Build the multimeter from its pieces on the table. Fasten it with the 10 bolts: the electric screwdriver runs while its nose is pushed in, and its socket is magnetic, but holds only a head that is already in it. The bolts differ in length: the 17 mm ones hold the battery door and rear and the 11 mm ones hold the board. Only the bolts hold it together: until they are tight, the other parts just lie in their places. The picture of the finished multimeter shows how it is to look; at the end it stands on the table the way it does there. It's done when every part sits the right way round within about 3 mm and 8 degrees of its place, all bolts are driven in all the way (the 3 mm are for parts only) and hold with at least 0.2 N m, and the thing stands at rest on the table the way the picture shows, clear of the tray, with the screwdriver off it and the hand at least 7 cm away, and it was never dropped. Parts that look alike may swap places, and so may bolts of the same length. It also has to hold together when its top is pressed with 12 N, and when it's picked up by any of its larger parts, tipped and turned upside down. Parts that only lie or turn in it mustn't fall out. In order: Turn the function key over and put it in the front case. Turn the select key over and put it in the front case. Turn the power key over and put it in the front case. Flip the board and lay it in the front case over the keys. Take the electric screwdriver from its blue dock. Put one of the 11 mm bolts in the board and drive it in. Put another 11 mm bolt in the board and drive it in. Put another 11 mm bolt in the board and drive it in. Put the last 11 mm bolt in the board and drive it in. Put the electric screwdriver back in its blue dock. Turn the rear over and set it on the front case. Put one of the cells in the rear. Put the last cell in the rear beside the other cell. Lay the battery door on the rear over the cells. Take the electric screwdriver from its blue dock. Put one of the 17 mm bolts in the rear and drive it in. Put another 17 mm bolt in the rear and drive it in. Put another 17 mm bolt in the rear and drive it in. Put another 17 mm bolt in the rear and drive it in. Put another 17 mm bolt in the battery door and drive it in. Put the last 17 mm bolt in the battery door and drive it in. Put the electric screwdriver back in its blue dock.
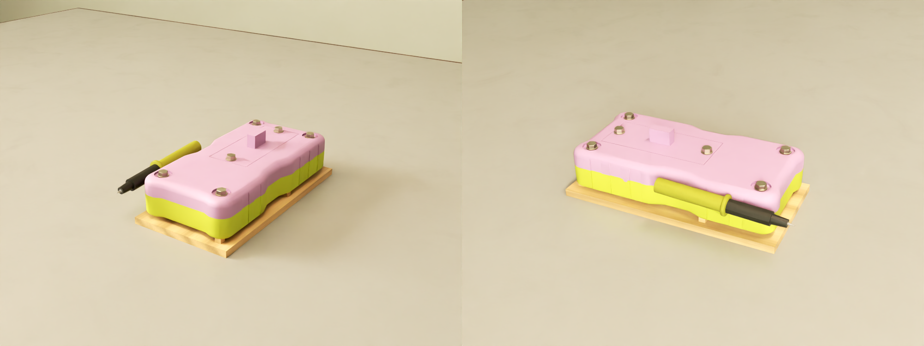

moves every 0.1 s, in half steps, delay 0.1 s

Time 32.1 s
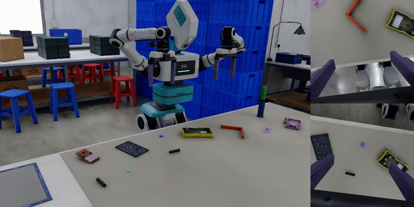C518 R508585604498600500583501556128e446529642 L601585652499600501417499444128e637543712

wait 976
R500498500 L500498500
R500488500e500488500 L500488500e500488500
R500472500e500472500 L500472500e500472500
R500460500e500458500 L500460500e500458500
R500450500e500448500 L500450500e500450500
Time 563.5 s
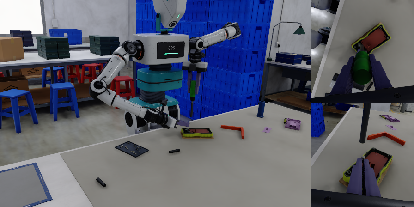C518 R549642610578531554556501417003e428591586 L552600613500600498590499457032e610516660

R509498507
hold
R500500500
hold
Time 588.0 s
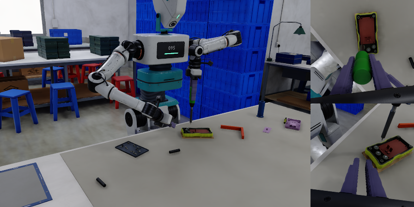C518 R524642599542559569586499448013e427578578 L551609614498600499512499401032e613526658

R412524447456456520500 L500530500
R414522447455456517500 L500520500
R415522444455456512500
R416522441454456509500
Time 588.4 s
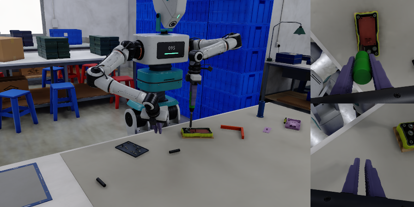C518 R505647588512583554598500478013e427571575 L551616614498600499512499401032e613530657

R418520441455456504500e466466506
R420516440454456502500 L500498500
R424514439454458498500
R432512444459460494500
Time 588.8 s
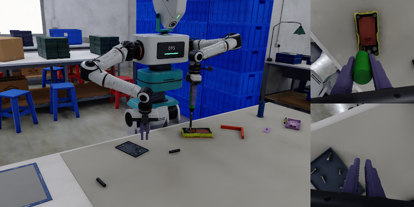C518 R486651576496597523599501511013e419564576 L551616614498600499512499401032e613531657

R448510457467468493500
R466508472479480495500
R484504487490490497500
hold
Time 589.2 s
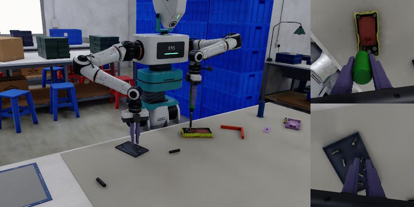C518 R476654568498600501595502531013e409558583 L551616614498600499512499401032e613531657

hold
hold
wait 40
L500500500
L500502500
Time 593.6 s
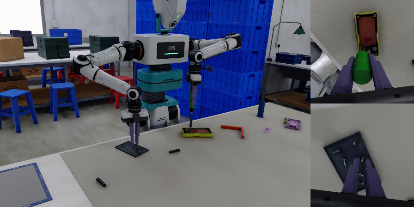C518 R476654568498600501595501532013e408558583 L551616614498600499512499401032e613531657

L500504500
hold
L502502499
L502504499
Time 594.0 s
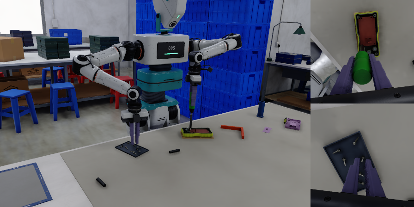C518 R476654568498600501595501532013e408558583 L551617614498600499512499401032e613531656

L501504502
hold
L500502500
L500504500
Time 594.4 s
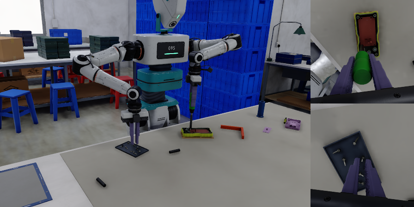C518 R476654568498600501595501532013e408558583 L551617614498600498512499401032e613531657

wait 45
L500500500
L500498500
L500498500
L500494500
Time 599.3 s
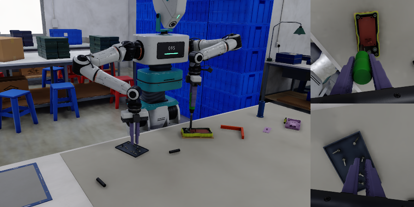C518 R476654568498600501595501532013e408558583 L551617614498600499512499401032e613531656

hold
L501498502
L501502502e497494499
L500504500
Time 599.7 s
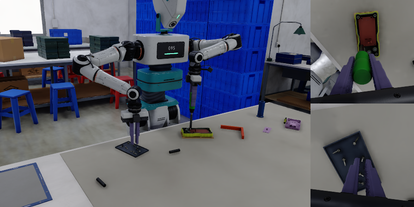C518 R476654568498600501595501532013e408558583 L551617614498600499512499401032e613531657

hold
L500502500
hold
L500504500
hold
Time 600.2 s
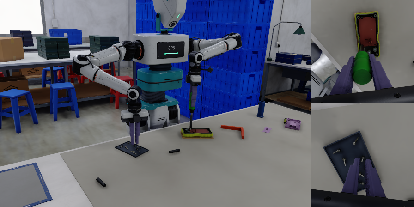C518 R476654568498600501595501532013e408558583 L551617615498600499512499401032e613531656

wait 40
L500502500
L500498500
hold
L499496498
hold
hold
L498500501
L498502501
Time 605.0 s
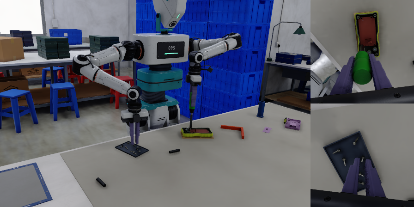C518 R476654568498600501595501532013e408558583 L551617614498600499512499401032e613530656

L500502500
L500502500
hold
hold
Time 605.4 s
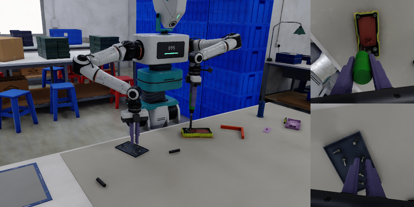C518 R476654568498600501595501532013e408558583 L551618614498600499512499401032e613531656

hold
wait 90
R500500500500502500500
R497502499500510500500
R497504497500522500500
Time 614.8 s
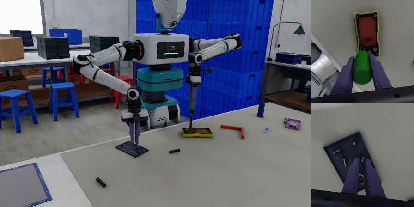C518 R476654568498600501595501530013e408558583 L551618614498600499512499401032e613531656

R497506497498538501500
R496506495500550500500
R496508495500550500500
R497510497500544500500
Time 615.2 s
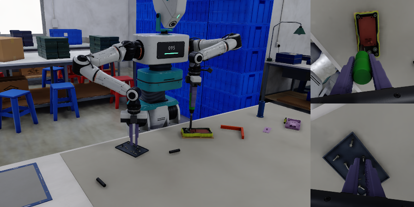C518 R475655566498600501600502500013e408558583 L551618614498600499512499401032e613531656

R499512498500528500500
R499514498500512500500
R500512500
R500508500
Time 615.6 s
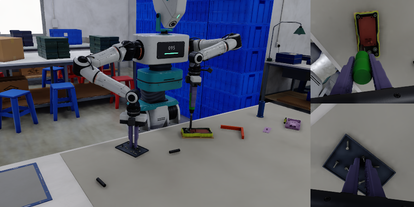C518 R475658566498600502598502482013e409559583 L551618614498600499512499401032e613531656

R500506500
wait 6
R500502500500500500496
hold
R500502500500500500496
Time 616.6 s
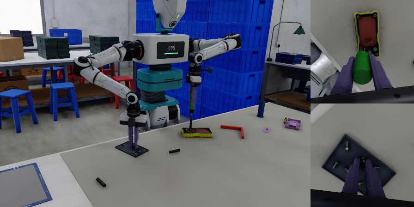C518 R475659566498600501598502482013e409560583 L551618614498600499512499401032e613531656

hold
R498502501500500500497
hold
hold
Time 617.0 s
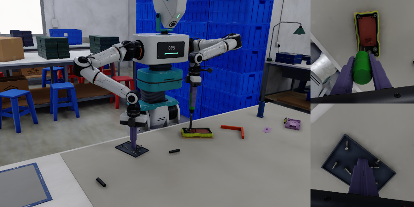C518 R475659566499600501598502482000e409560583 L551618614498600499512499401032e613531656

hold
hold
hold
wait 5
R498502501501500502509
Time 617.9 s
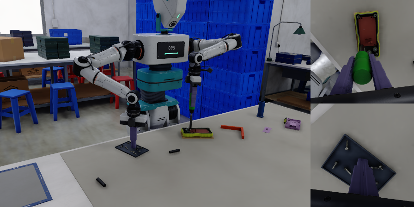C518 R475659566499600501598502482000e409560583 L551618614498600499512499401032e613531656

hold
hold
hold
hold
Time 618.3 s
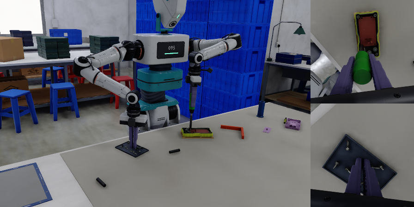C518 R475659566498600502598503482008e409560583 L551618614498600499512499401032e613531656

R504496499
R504492499
R501484497
R498478494
